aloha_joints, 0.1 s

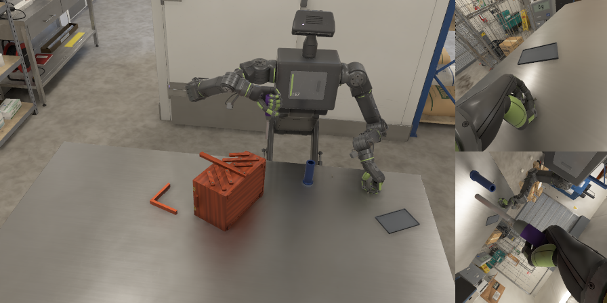R joints 76 62 -47 107 -48 60 54, 469 -142 1170, 74 63 -24, -68 71 -20, 0, tips 35 61 104, 20 35 72, 6 34 71, -9 31 66, -21 38 55. L joints -1 30 -16 122 -6 -86 81, 432 282 754, 26 -15 -96, -63 -78 -5, 0, tips 18 -40 105, 19 -53 106, 7 -44 68, -10 -40 60, -21 -39 55. Torso joints 368. Base. Camera 1958 -255 2090, -80 -4 -60, -7 100 1
[-0.010, 0.518, -0.276, 2.137, -0.103, -1.509, 1.406, 0.00, 0.018, -0.040, 0.105, 0.019, -0.053, 0.106, 0.007, -0.044, 0.068, -0.010, -0.040, 0.060, -0.021, -0.039, 0.055, 1.331, 1.077, -0.820, 1.869, -0.834, 1.044, 0.947, 0.00, 0.035, 0.061, 0.104, 0.020, 0.035, 0.072, 0.006, 0.034, 0.071, -0.009, 0.031, 0.066, -0.021, 0.038, 0.055, 0.368, 0.000, 0.000, 0.000]

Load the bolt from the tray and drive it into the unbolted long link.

[-0.011, 0.518, -0.277, 2.136, -0.104, -1.507, 1.407, 0.00, 0.019, -0.050, 0.099, 0.021, -0.044, 0.101, 0.007, -0.044, 0.066, -0.010, -0.041, 0.057, -0.021, -0.040, 0.053, 1.336, 1.076, -0.821, 1.867, -0.836, 1.049, 0.953, 0.00, 0.034, 0.063, 0.103, 0.021, 0.047, 0.057, 0.006, 0.043, 0.057, -0.010, 0.043, 0.052, -0.021, 0.038, 0.055, 0.368, 0.000, 0.000, 0.000]
